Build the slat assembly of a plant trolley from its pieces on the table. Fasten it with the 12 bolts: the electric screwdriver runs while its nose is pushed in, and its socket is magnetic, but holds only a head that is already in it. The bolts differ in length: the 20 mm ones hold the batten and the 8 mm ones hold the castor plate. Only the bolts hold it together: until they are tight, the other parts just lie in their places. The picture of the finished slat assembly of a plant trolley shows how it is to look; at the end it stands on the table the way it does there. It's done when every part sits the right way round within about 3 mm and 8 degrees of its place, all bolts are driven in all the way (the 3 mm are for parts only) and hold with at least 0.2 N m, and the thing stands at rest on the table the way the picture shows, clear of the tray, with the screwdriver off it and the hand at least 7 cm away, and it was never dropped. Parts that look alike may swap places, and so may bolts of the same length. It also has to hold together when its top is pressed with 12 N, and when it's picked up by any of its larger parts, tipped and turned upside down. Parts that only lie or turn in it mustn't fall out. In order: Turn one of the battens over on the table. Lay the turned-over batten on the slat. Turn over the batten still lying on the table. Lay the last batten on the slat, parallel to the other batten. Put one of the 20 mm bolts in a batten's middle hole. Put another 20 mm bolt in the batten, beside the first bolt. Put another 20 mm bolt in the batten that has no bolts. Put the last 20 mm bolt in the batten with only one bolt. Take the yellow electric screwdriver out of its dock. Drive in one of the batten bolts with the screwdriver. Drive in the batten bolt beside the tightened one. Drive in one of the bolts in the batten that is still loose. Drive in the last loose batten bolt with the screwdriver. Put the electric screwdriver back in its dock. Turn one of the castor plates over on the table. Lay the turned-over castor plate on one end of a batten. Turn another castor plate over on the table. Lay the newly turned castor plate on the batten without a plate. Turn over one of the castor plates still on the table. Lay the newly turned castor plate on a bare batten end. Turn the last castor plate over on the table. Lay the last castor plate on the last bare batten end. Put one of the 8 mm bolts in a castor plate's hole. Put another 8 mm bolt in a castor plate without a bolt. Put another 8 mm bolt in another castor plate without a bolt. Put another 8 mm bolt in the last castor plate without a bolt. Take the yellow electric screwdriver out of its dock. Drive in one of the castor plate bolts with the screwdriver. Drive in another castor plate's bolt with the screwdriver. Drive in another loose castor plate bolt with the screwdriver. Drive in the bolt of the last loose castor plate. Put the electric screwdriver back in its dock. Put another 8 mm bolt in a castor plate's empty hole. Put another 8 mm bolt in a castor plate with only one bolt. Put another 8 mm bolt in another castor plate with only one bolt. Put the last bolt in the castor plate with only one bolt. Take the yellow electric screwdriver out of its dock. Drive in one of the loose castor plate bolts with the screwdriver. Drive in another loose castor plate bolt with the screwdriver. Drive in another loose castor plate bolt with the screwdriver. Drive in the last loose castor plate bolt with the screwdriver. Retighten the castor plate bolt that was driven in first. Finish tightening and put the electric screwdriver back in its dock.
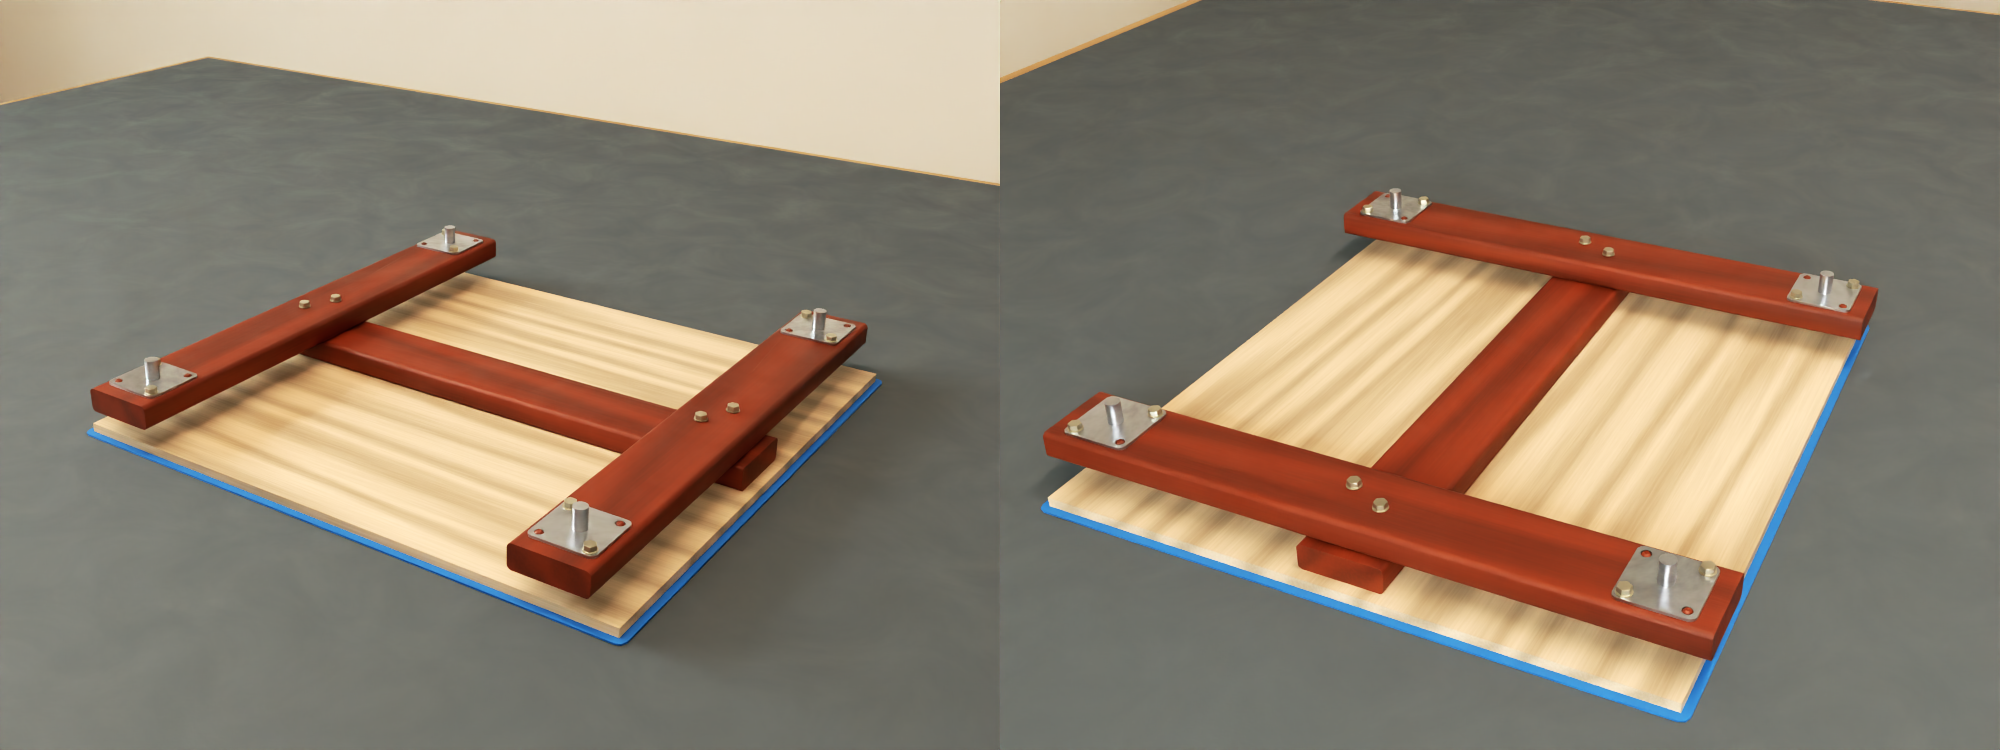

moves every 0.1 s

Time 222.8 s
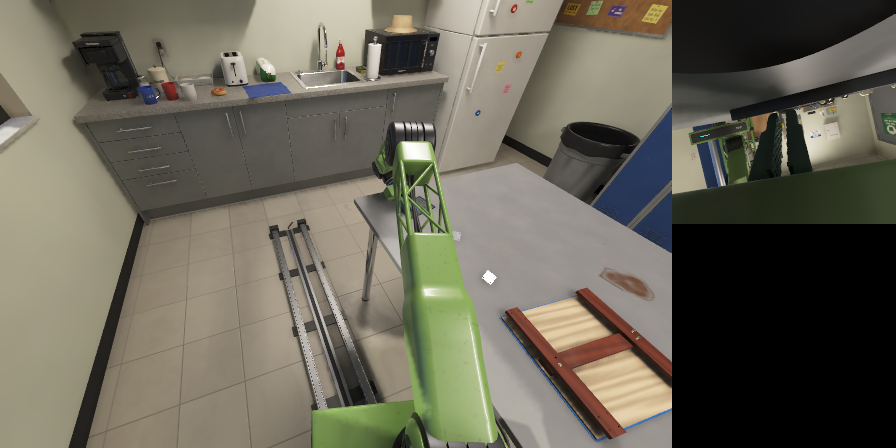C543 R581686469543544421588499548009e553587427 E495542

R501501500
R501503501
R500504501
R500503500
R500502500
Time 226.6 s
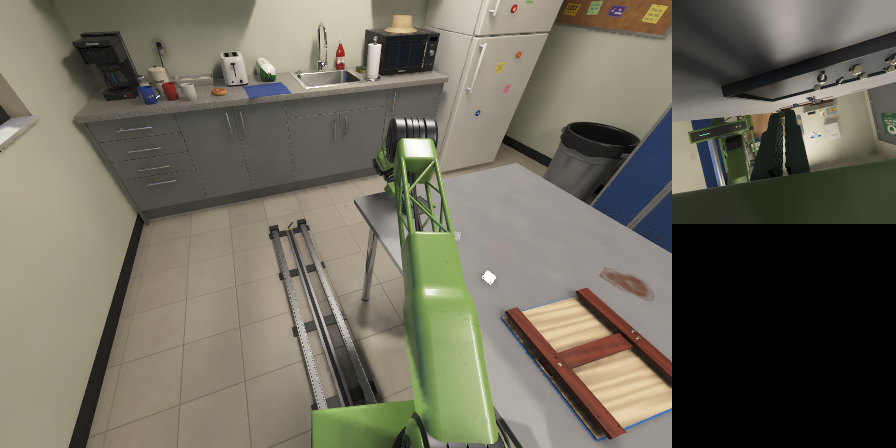C543 R581682469543545422588499548006e553584426 E495542

hold
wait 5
R500495500
R500487500
R500478499
R500472499
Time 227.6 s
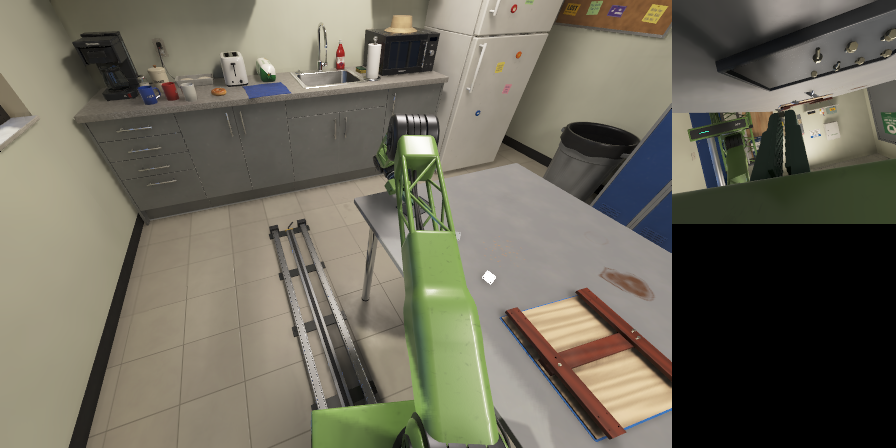C543 R581677469543545422588499548006e553580425 E495542

R500472500
R500478501
R500488501499500500500
R500495500
hold
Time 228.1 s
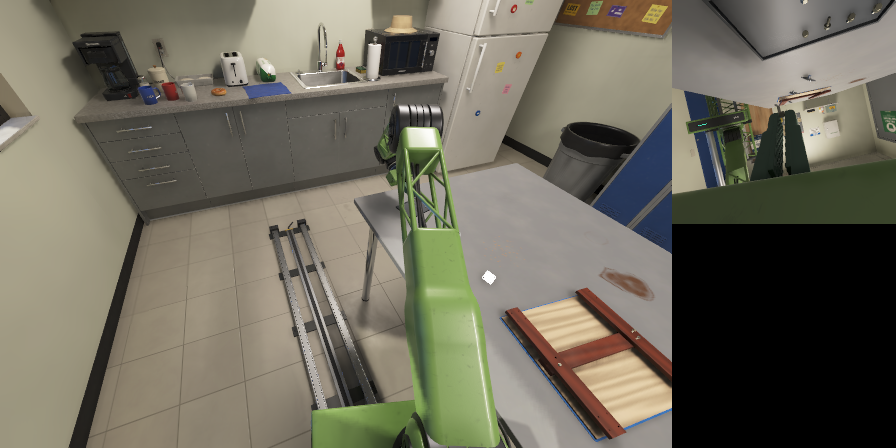C543 R581667469543545421588499548006e553575422 E495542

hold
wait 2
B501500497
B502501492
B503501486
B505501482
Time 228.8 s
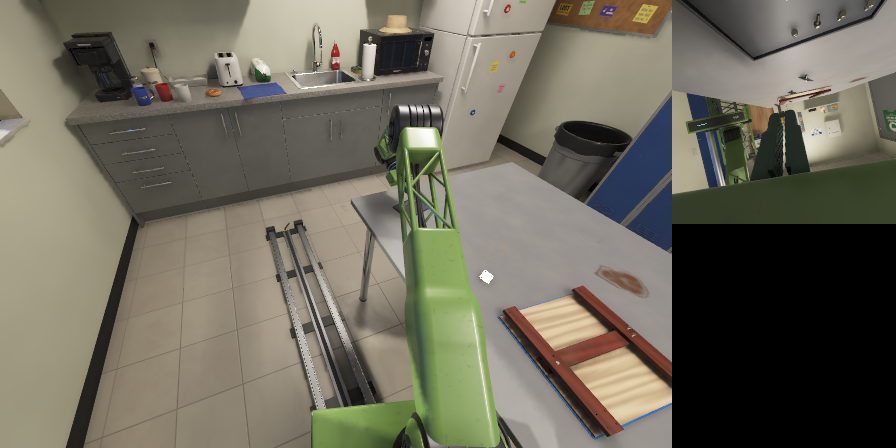C543 R581667469543544421588499548006e553575423 E495542

B506502477
B508502472
B510503467
B511504463
B513505459
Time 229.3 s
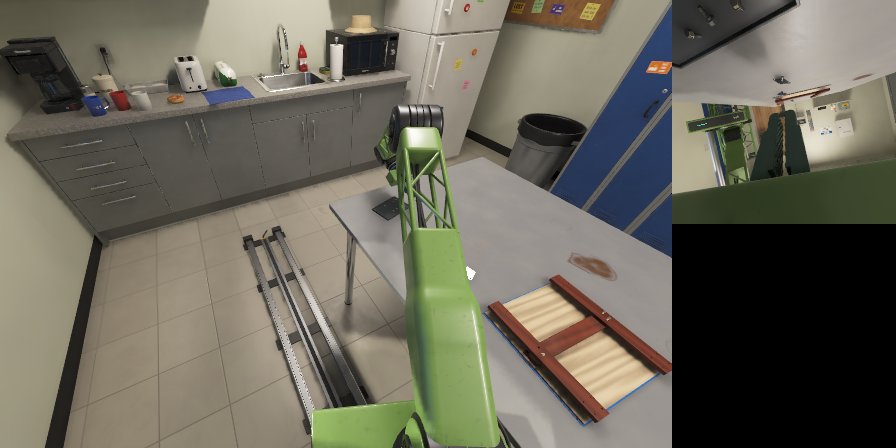C543 R581667469543544421588499548006e553575422 E495542

B515506454
B517508450
B518510446
B520511443
B522513439
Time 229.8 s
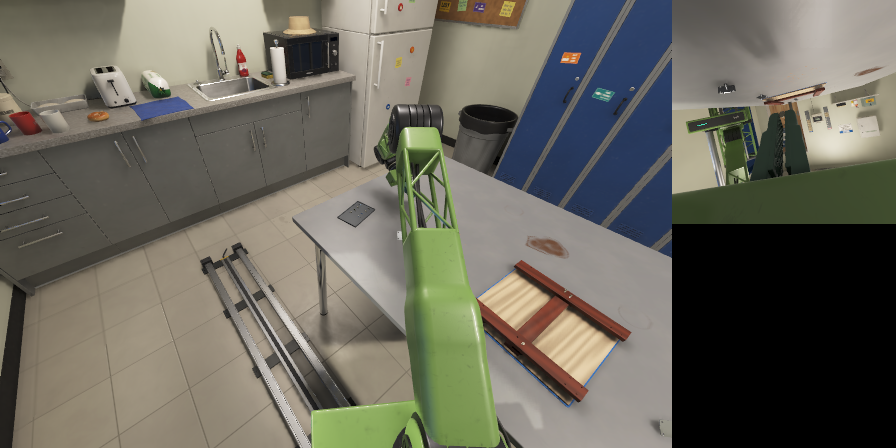C543 R581667469543545421588499548006e553575422 E495542

B524516436
B525519432
B526522429
B527524427
B527528425
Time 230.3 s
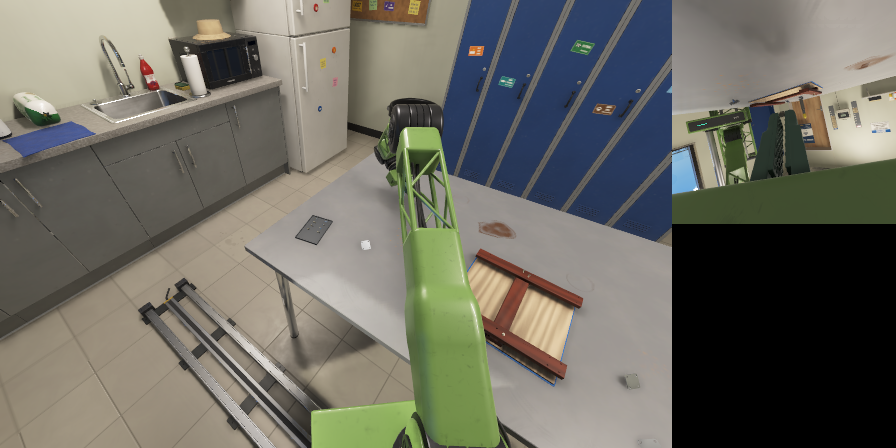C543 R581667469543545421588499548006e553575422 E495542

B526532423
B527534421
B526537419
B523541417
B521543417
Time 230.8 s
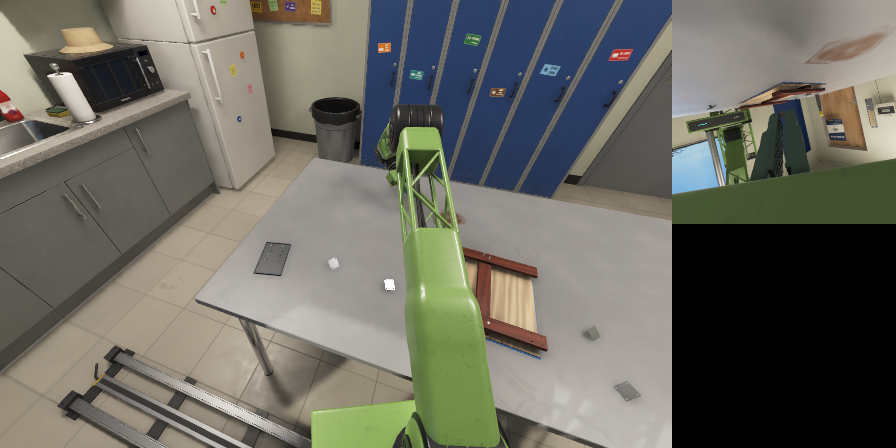C543 R581667469543544421588499547006e553575423 E495542

B519545417
B516546416
B513547415
B510548416
B507548417
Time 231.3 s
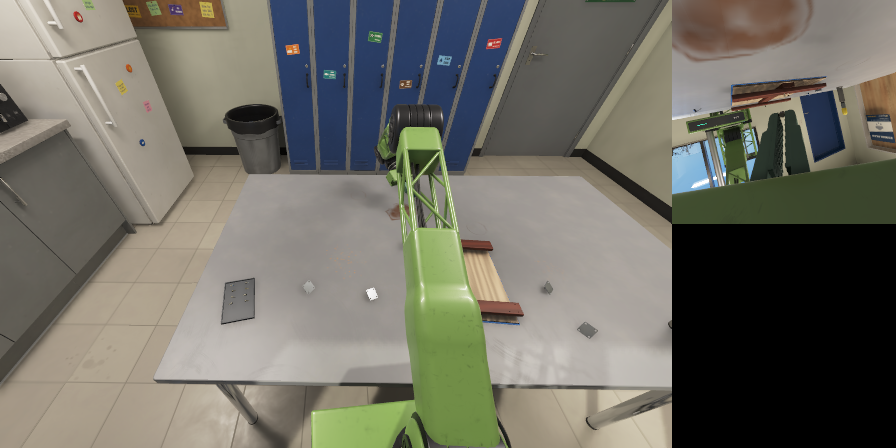C543 R581667469543544421588499547006e553575422 E495542

B503547418
B500546418
B497544420
B494542422
B493540424
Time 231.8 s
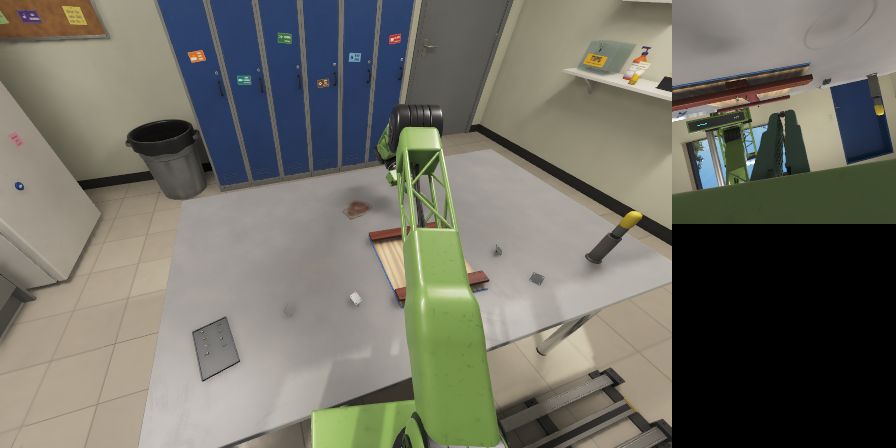C543 R581667469543545421588499547006e553575423 E495542

B491537426
B489533428
B489530431
B488528434
B487524437
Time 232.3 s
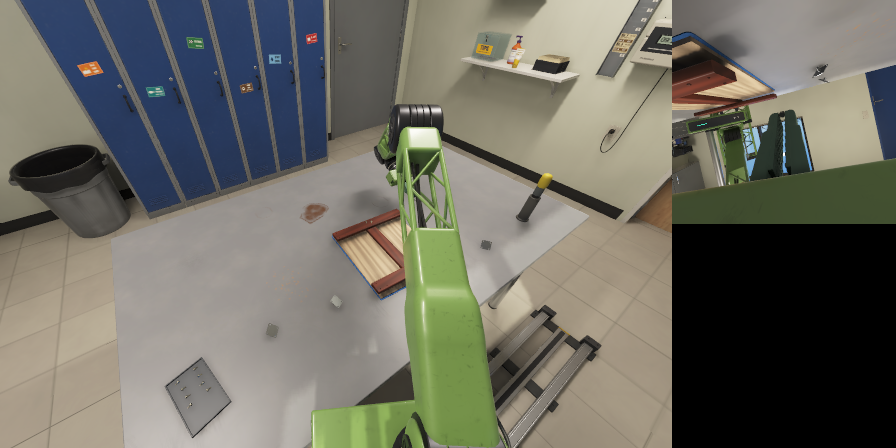C543 R581667469543544421588499547006e553575422 E495542

B488521441
B488519445
B488516448
B490514452
B491511457
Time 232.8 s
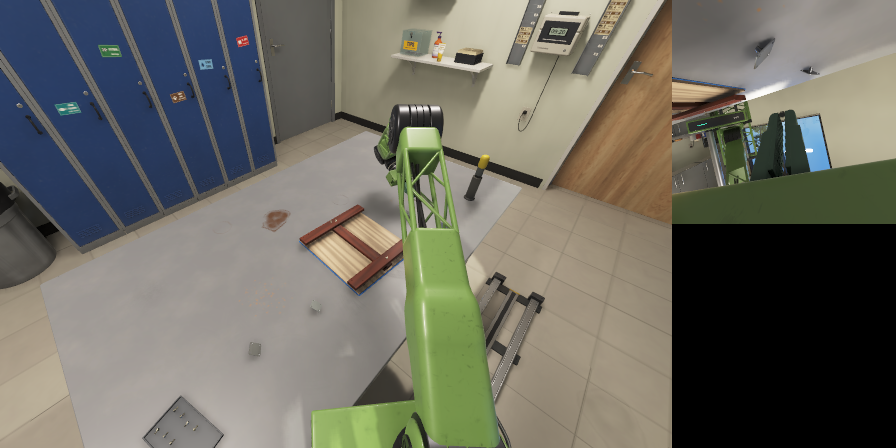C543 R581667469543545421588499548006e556575422 E495542

B491509461
B492508465
B493506470
B495505476
B496504480
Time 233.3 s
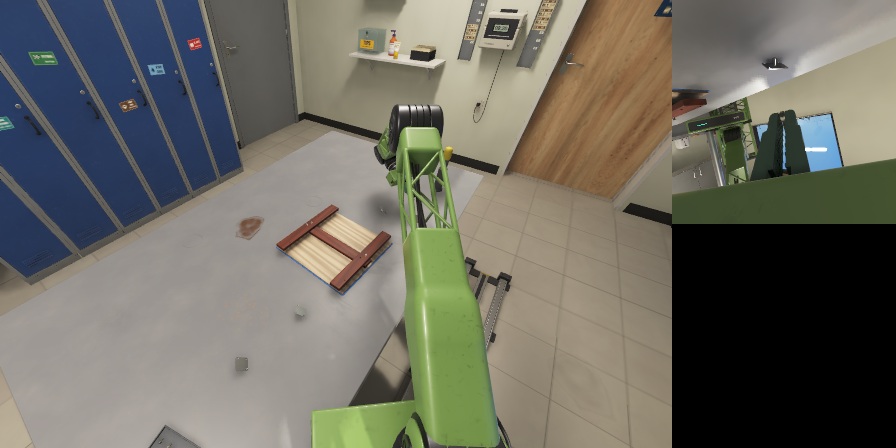C543 R581667469543545421588499547006e553575423 E495542

B497503485
B498502489
hold
hold
hold
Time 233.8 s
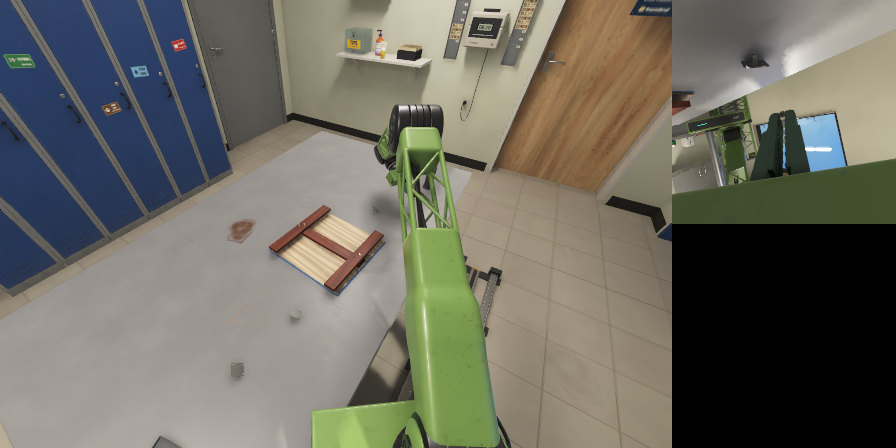C543 R581667469543545421588499548006e553575422 E495542

hold
hold
hold
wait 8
R497500497501502499500
R492499492504506496500
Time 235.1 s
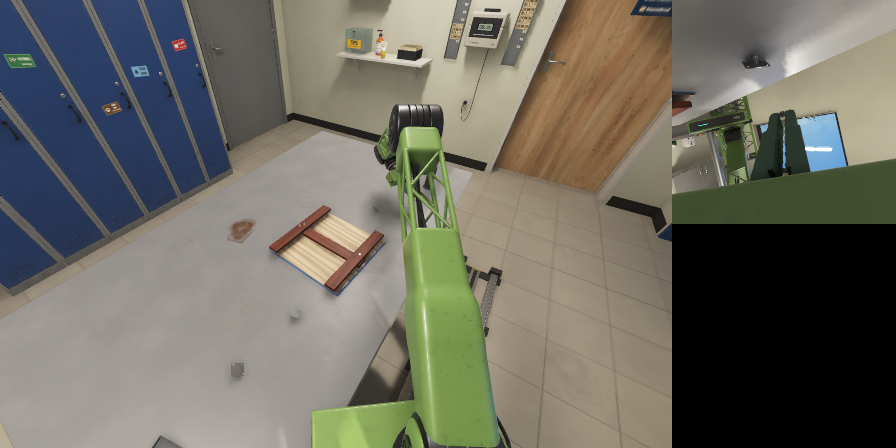C543 R581667468542545421589498547006e553574422 E495542

R485497486508510494500
R478495479512515491500
R474494475515519489500
R473496475516520489500
R472498475515520489500
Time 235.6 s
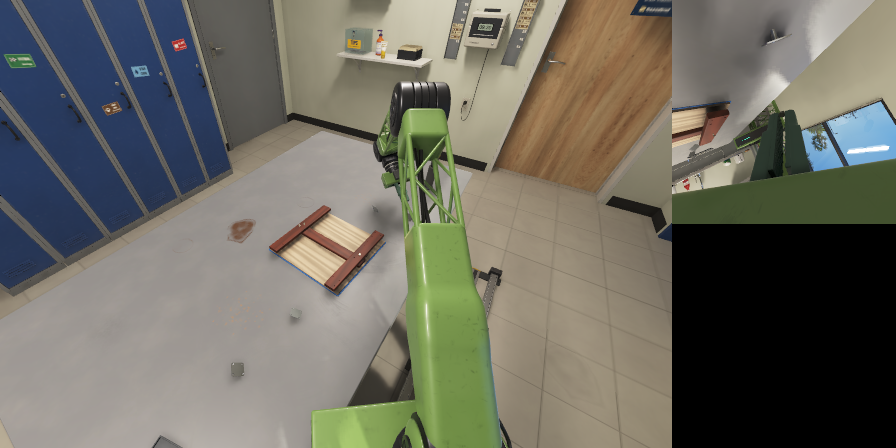C543 R571665459531554422595476521006e551558415 E495542

R472499475515520488500
R472500476516520488500
R473500476516521489500
R474501476516521489500
R475502477516520488500
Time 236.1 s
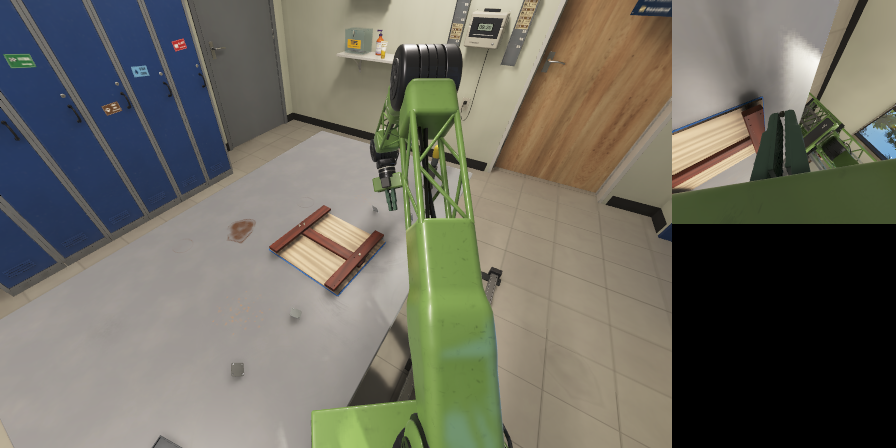C543 R554665443516573433584454470006e546538402 E495542

R474503478515520488500
R475504477515520489500
R475504476516519489500
R475504476516519488500
R475504477515520488500
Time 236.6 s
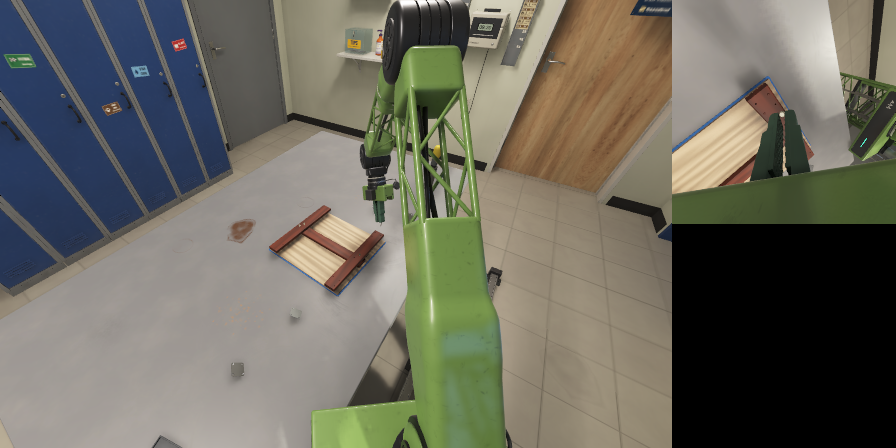C543 R542667431513586450557452433006e538521389 E495542

R476505478515520488500
R479504480514518489500
R483503484511514492500
R487503488508510494500
R489503489507510494500
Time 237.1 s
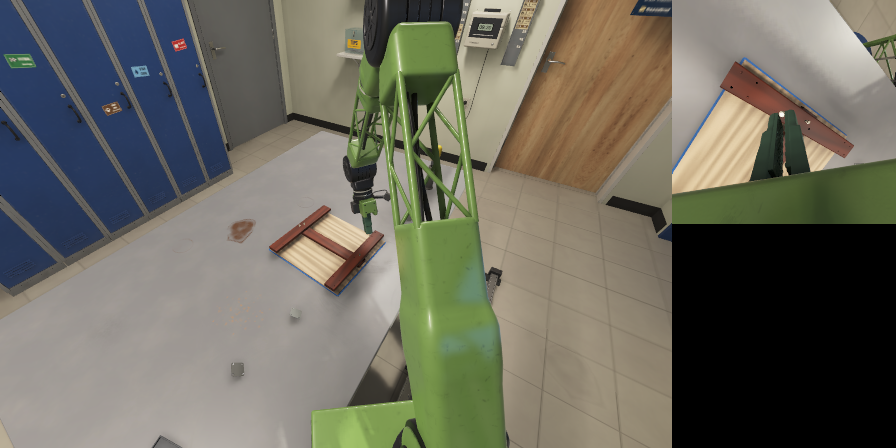C543 R530670420518593469520466408006e529513379 E495542

R489503489507510494500
R489504488508509494500
R488505488508509494500
R489504489507510494500
R489504489507510494500
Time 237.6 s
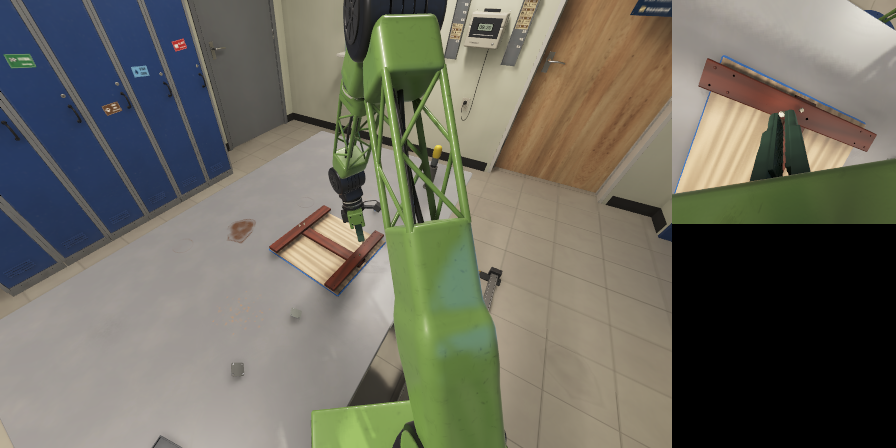C543 R524672413524595479499478402006e521510374 E495542

R490505489507509494500
R490505489507509495500
R491505489507509495500
R490504489507509495500
R490505489506508495500
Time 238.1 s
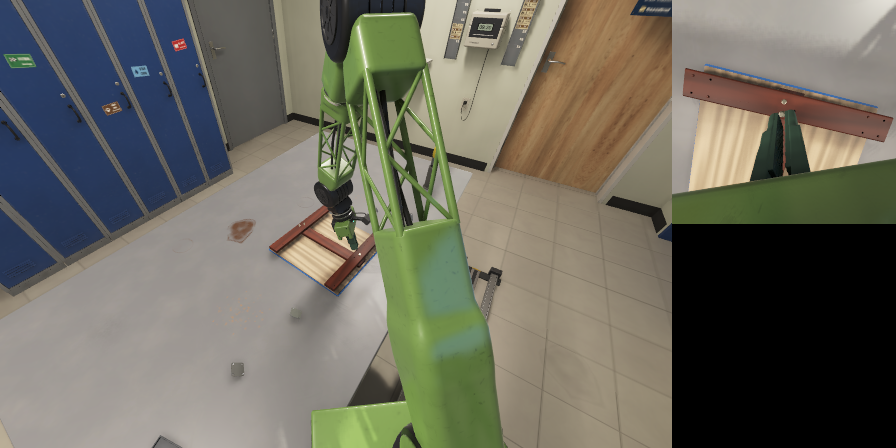C543 R518675407531594487479493402006e513510371 E495542

R492504491505506496500
hold
R500500499501501499500
hold
hold
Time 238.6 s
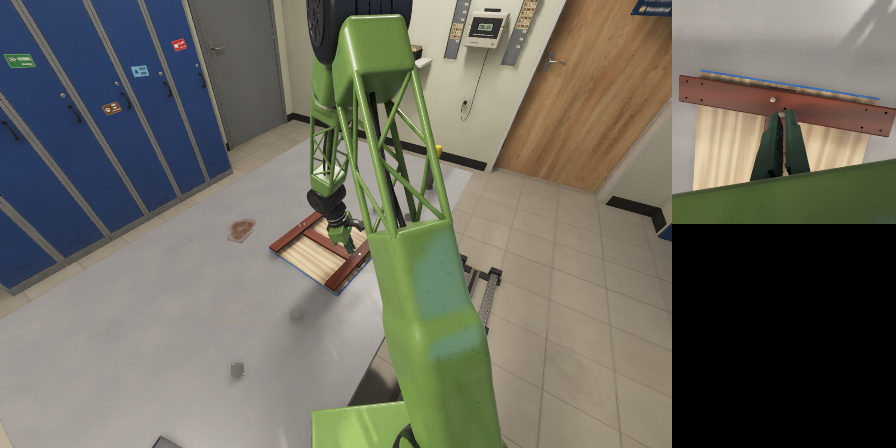C543 R516676405534593490474499404006e509510371 E495542

hold
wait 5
R500502499
R501504499
R501505499
R501505499
